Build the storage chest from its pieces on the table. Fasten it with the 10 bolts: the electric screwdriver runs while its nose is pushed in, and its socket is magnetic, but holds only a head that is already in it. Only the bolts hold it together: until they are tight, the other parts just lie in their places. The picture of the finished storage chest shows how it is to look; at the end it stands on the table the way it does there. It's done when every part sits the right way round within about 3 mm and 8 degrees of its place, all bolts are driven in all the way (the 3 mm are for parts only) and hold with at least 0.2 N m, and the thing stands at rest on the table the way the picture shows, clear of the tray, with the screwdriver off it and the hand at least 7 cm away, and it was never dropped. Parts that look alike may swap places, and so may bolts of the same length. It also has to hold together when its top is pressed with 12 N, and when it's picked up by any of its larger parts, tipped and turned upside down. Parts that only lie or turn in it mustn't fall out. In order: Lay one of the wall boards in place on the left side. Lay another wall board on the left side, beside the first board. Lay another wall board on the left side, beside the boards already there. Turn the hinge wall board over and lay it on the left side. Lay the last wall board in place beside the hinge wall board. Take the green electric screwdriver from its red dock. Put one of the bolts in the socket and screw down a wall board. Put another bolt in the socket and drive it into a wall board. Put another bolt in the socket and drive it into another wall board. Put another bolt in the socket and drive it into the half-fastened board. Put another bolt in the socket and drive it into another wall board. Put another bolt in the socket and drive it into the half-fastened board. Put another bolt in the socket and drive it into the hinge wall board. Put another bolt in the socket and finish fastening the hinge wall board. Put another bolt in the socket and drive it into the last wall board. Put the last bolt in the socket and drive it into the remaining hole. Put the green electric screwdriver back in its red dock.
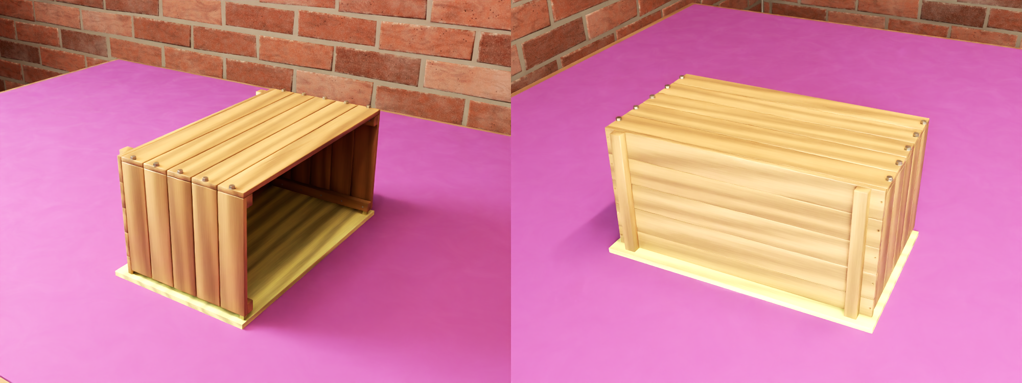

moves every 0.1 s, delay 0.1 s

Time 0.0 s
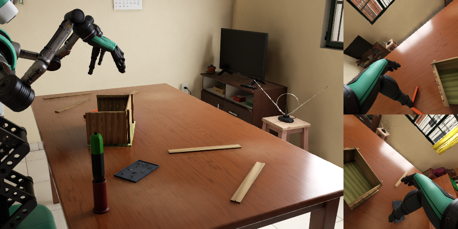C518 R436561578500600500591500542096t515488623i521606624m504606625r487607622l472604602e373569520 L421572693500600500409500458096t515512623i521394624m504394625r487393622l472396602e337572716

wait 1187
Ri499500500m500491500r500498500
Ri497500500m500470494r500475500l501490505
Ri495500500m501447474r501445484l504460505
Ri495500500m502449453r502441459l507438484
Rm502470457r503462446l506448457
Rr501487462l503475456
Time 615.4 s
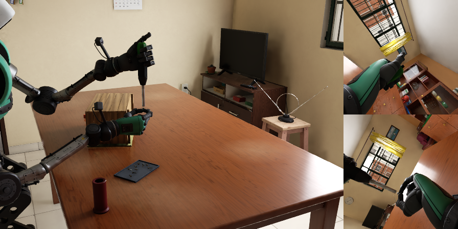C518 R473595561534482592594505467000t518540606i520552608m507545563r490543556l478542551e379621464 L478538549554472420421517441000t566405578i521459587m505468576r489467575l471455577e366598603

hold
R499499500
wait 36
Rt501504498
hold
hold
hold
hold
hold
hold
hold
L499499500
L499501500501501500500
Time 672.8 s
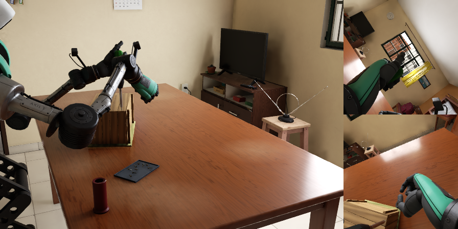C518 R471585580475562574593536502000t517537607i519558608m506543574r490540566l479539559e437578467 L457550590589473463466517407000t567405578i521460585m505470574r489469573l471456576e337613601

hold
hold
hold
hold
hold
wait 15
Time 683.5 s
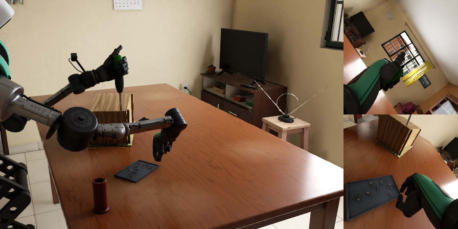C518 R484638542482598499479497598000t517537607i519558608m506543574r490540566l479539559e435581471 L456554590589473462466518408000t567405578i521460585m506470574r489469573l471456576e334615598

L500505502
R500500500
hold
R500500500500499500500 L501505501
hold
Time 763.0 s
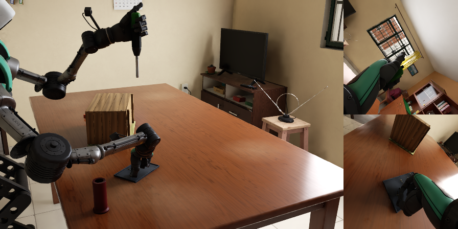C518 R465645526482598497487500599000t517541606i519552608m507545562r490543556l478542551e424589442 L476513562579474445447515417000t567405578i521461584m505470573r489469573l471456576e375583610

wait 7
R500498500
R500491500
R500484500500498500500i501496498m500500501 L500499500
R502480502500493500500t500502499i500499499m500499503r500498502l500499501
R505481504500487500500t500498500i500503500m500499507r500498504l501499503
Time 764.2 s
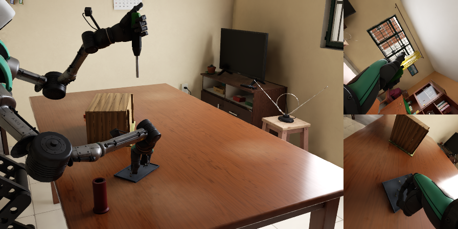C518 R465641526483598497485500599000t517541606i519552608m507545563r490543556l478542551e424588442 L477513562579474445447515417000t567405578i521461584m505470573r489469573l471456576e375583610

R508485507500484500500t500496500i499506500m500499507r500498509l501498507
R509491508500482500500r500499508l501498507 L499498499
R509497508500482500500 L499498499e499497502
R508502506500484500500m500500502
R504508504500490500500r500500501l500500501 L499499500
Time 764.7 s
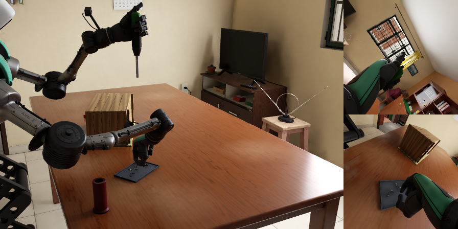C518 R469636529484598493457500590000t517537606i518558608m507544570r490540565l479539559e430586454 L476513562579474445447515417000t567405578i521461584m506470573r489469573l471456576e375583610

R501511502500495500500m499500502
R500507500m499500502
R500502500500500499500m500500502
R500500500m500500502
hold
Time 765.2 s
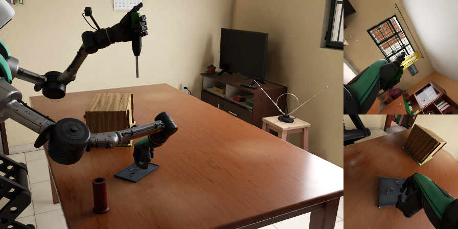C518 R470640530485598492450500587000t517537606i518558608m506543573r490540566l479539560e432586459 L476513562579474445447515417000t567405578i521461584m506470573r489469573l471456576e375583610

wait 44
R499499500500501500500
R499496500500504500500
R500494500500508500500
R499491500500512500500
R498491500500515500500
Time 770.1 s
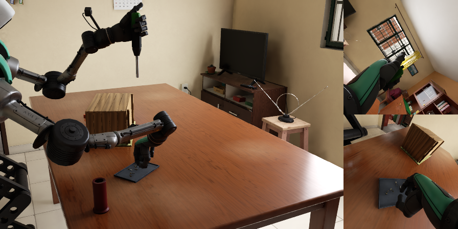C518 R470638530484598492456500590000t517537606i518558608m506543574r490540566l479539560e431586457 L476513562579474445447515417000t567405578i521461584m505470573r489469573l471456576e375583610

R498495500500515500500
R498502500500514500500
R498508500500509500500 L500499500
R498511499
R499507499
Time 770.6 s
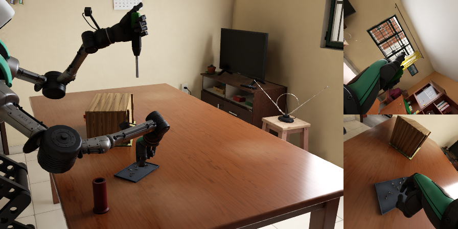C518 R470638530483598496478500598000t517537606i518558608m506543574r490540566l479539560e428587450 L476513562579474445447515417000t567405578i521461584m506470573r489469573l471456576e375583610

hold
hold
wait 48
R498501500
R493505499
R490509499
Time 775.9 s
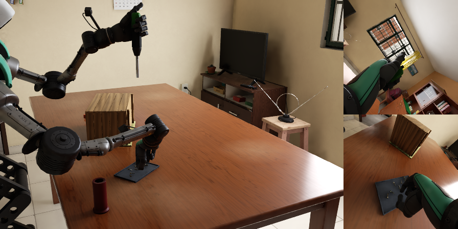C518 R469640530483598496478500598000t517537606i518558608m506543574r490540566l479539560e428588450 L477513562579474445447515417000t567405578i521461584m506470573r489469573l471456576e375583610

R490510499
R491509500
R495508500501500500500
R498507500
R500506500e501499500
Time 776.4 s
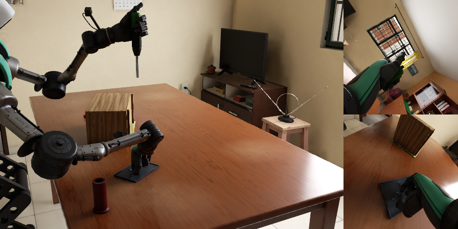C518 R465645530483598496478500598000t517537606i518558608m506543574r490540566l479539560e425590448 L476513562579474445447515417000t567405578i521461584m505470573r489469573l471456576e375583610

R500504501
hold
R499501500
Rt500499501
hold
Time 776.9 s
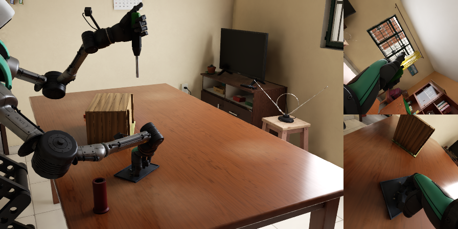C518 R465646530483598497478499598000t517537606i518558607m506543574r490540566l479539560e426590448 L476513562579474445447515417000t567405578i521461584m505470573r489469573l471456576e375583610

hold
hold
hold
Rt500500501i500498501
Rt500503501i500496501
Ri500495500
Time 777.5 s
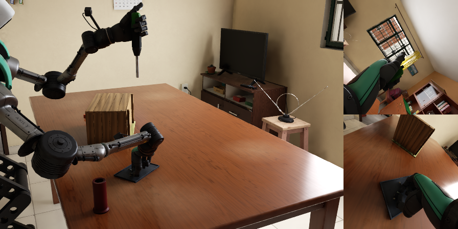C518 R465646530483598497478499598000t517537606i518557608m506543574r490540566l479539560e426590448 L476513562579474445447515417000t567405578i521461584m505470573r489469573l471456576e375583610

Rt500504500i501495500
Rt500504500
Ri500499500
Rt500500499i500498499
Rt501502497i501496497m500500497r500500497l500500498
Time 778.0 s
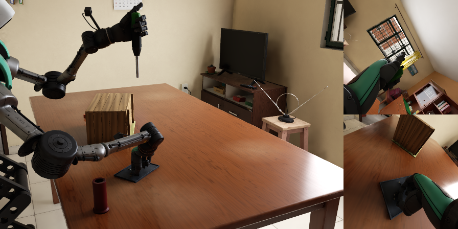C518 R465646530483598497478499598000t518540607i519553609m506543574r490540566l479539560e426590448 L476513562579474445447515417000t567405578i521461584m506470573r489469573l471456576e375583610

Rt501503497i501495497
Rm500500497r500500497l501500497
Rm500500497r500500497l501500497
Rm500500497r500500497
Rm500500497r500500497l500500498
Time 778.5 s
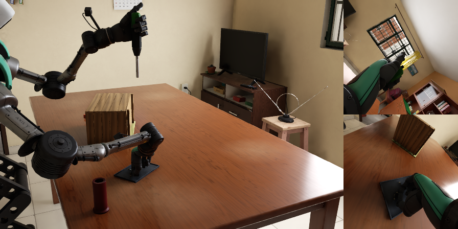C518 R465646530483598497478499598000t518540606i519552607m506543571r490540562l480539556e426590448 L476513562579474445447515417000t567405578i521461584m505470573r489469573l471456576e375583610

Rm500500497r500500497l500500498
Rm500500497l500500498
Rm500500497r500501497l500501498
Rm500500497l500501498
Rm500501498 L500499498
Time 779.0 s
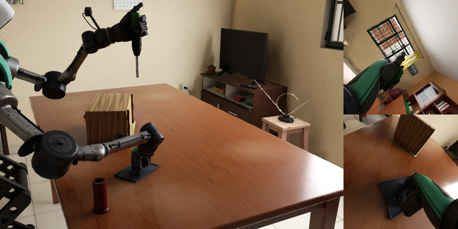C518 R465646530483598497478499598000t518540606i519552607m506543566r490540558l479539553e426590448 L476513562579474445447515417000t567405578i521461584m506470573r489469573l471456576e375583610

R500497499m500501498r499501499l500501499
R500489499m500501499 L500500498
R502480501500501502500r500501499l500501499 L500500498501501500500
R503474504501503507500r500501499l500501499 L499500497
R504473507502504512500 L500500497
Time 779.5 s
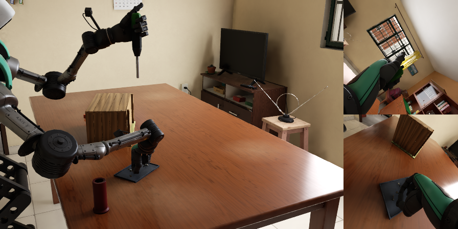C518 R465643530482598497478499598000t518540606i519552608m506545563r490542557l479541551e426589448 L477514561579474444447516417000t567405578i521461584m506470573r489469573l471456576e375583609

R504477510503506516500 L500500496500501501500
R503482511504507517500r500501500 L502500496
R502484510504507518500 L502500496
R502484510503507518500 L502500495501501500500
R503484511503507518500 L501501494e501499500
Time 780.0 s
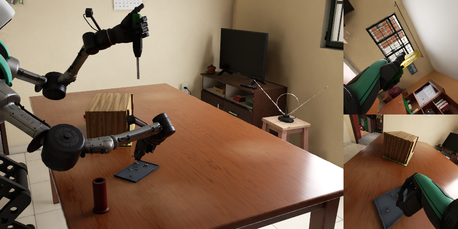C518 R466631535457590505490490599000t518540606i519552608m506545563r490543556l478542551e429588455 L477514560578474443446515418000t567405578i521461584m506470573r489469573l471456576e375583608

R504484511503507517500 L501501494500501500500
R504485511503507517500 L501500495
R503485510503507518500 L502499494500501501500
R503485510504507518500 L502499493501502501500
R502485510504507517500 L502499493
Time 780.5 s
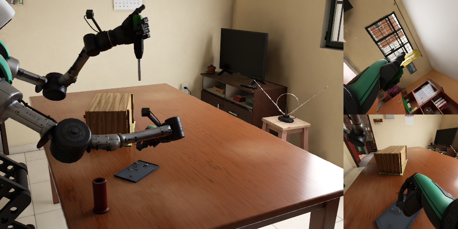C518 R467623541432571517507484598000t518540606i519552608m506545563r490543556l478542551e432587464 L478515557577474442444515418000t567405578i521461584m506470573r489469573l471456576e376583607

R502485510503508517500 L502501494
R501485510503508517500 L501501494500501500500
R501484511503507518500 L501501493
R501483511504507518500 L502500494e502498499
R501483511504507518500 L502500495501501501500
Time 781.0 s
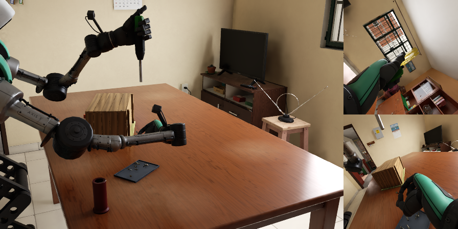C518 R468614547416545530526483595000t518540606i519552608m506545563r490543556l478542551e431587470 L480516553576474440442516420000t567405578i521461584m505470573r489469573l471456576e377584605

R501485510503507518500 L501500496
R501485510503507517500 L500500496501501500500
R502485511504507517500 L500500496
R502484511504508518500e495508496 L501500497
R501484510503508518500 L501500497500501501500
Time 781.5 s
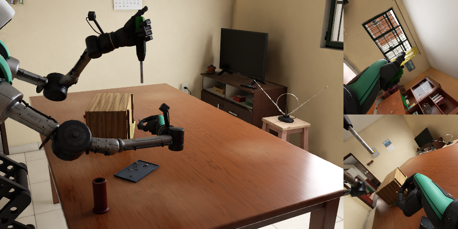C518 R469604553411516543542488590000t518540606i519552608m506545563r490543556l478542551e429590472 L480517551575474439441516421000t567405578i521461584m505470573r489469573l471456576e378583604

R501484508503507518500
R500486508504507517500 L499499497
R500488508503506514500 L500499498
R500491506502504510500 L500499498
hold
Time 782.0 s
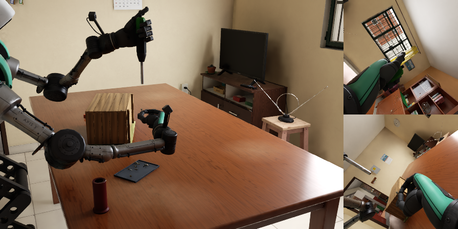C518 R470596559417487554555498584000t518540606i519552608m506545563r490543556l478542551e425596469 L481517550574474439440515421000t567405578i521461584m505470573r489469573l471456576e379584603

hold
hold
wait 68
L499500500
L499507500501499500500
L499516501501497500500e494511498
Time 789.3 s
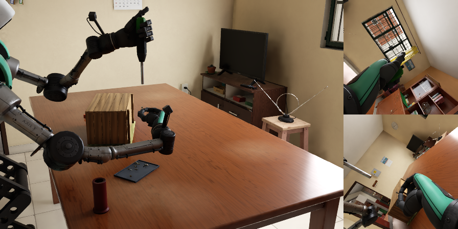C518 R470595559418483555556500583000t518540606i519552608m506545563r490543556l478542551e424597469 L481517550575474439440516421000t567405578i521461584m506470573r489469573l471456576e379584603

L499525502500496500500
L498531502500496500500e488521494
L498532501500497501500e487520495
L499529500501498501500e488516497
L500520499
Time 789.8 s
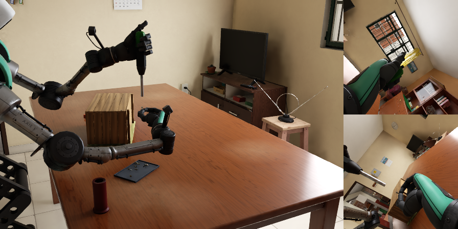C518 R470595559418483555556500583000t518540606i519552608m506545563r490543556l478542551e425597469 L481530551578474443445516418000t567405578i521461584m505470573r489469573l471456576e373593601

L500513499
L500505499e497502500
L500501500
hold
L499499500
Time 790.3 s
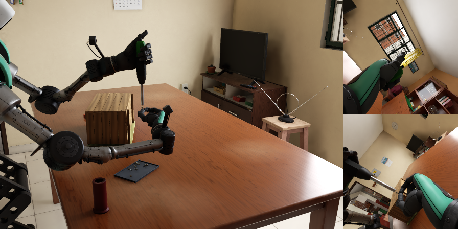C518 R470595559418483555556500583000t518540606i519552608m506545563r490543556l478542551e424596469 L481537551578474444446516417000t567405578i521461584m505470573r489469573l471456576e371596599

hold
hold
hold
Rt500504499
hold
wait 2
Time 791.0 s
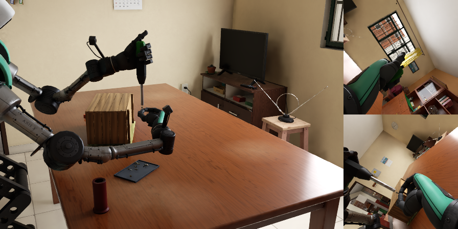C518 R470595559418483555556500583000t518540606i519552608m506545563r490543556l478542551e424596469 L481537551578474444446516417000t567405578i521461584m505470573r489469573l471456576e371596599

Ri501495497
hold
hold
hold
Rt500504498
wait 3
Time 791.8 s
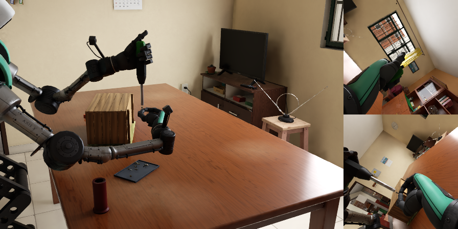C518 R470595559418483555556500583000t518540606i519552608m506545563r490543556l478542551e424596469 L481537551578474444446516417000t567405578i521461584m505470573r489469573l471456576e371596599

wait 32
L499500499500500500500
L499501497
L499501497
L499500498
hold
hold
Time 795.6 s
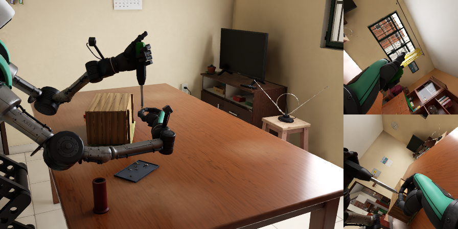C518 R470595559418483555556500583000t518540606i519552608m506545563r490543556l478542551e424596469 L481538550578474444446516417000t567405578i521461584m505470573r489469573l471456576e370597599

hold
hold
hold
hold
hold
Ri501496497
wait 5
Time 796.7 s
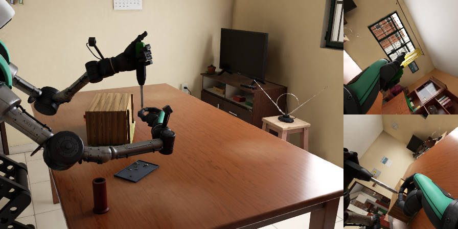C518 R470595559418483555556500583000t518540606i520552608m506545563r490543556l478542551e424596469 L481538550578474444446516417000t567405578i521461584m505470573r489469573l471456576e370597599

hold
hold
hold
hold
hold
hold
hold
hold
hold
hold
Rt501504498
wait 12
Ri500496498
hold
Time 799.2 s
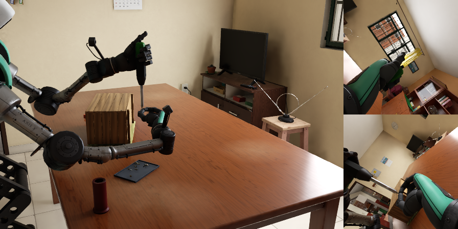C518 R470595559418483555556500583000t518540606i520552608m506545563r490543556l478542551e424596469 L481538550578474444446516417000t567405578i521461584m505470573r489469573l471456576e370597599

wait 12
L499499500
hold
L498500500
hold
L499499500
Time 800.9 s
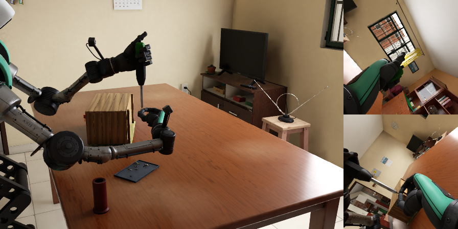C518 R470595559418483555556500583000t518540606i519552608m506545563r490543556l478542551e424596469 L480538550578474444446516417000t567405578i521461584m505470573r489469573l471456576e370597599

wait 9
Rt500504497
hold
hold
hold
hold
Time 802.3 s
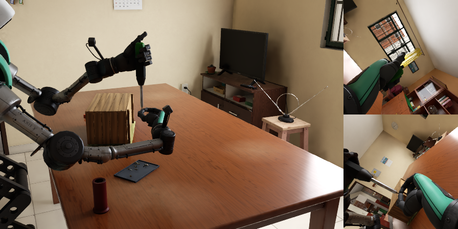C518 R470595559418483555556500583000t518540606i519552608m506545563r490543556l478542551e424596469 L480538550578474444446516417000t567405578i521461584m505470573r489469573l471456576e370597599

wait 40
Rt500504498
hold
hold
hold
hold
hold
hold
hold
hold
Ri501496497
hold
hold
hold
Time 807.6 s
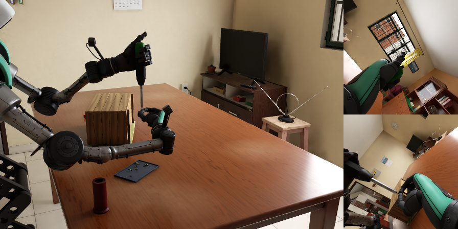C518 R470595559418483555556500583000t518540606i519552608m506545563r490543556l478542551e424596469 L480538550578474444446516417000t567405578i521461584m505470573r489469573l471456576e370597599

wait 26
L500499500
L500500500
L500500501501497501500e502500499
L499499501500495501500
R500499500 L500498500500494500500e503501494
Rt501504498 L500499500501495500500
